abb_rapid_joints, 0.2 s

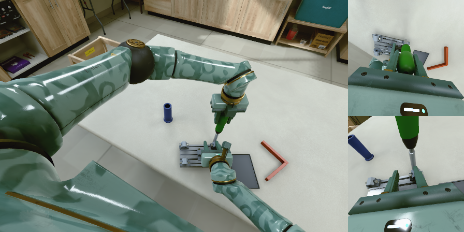R joints 33 3 -79 59 -34 -34 -81, 488 78 61, 76 44 -47, 50 -86 0, 39. L joints 79 12 -98 65 -125 88 59, 524 73 197, 1 0 -100, 50 -86 0, 36. Torso joints 448. Base. Camera 99 38 718, 53 31 -79, 50 -87 0
T_ROB_R: MoveAbsJ [32.5,3.2,-79.0,58.7,-34.1,-33.6,-81.4], vmax, fine, tool0;
T_ROB_R: g_MoveTo 39.0;
T_ROB_L: MoveAbsJ [78.6,12.5,-98.1,65.2,-125.1,88.4,59.4], vmax, fine, tool0;
T_ROB_L: g_MoveTo 35.6;
Set_torso [447.8];
Set_base [0.0,0.0,0.0];

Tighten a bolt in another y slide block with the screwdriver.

T_ROB_R: MoveAbsJ [32.5,3.2,-79.0,58.5,-34.0,-33.5,-81.3], vmax, fine, tool0;
T_ROB_L: MoveAbsJ [78.7,12.5,-98.1,65.3,-125.0,88.5,59.4], vmax, fine, tool0;
T_ROB_L: g_MoveTo 26.0;
Set_base [0.0,-0.1,0.0];
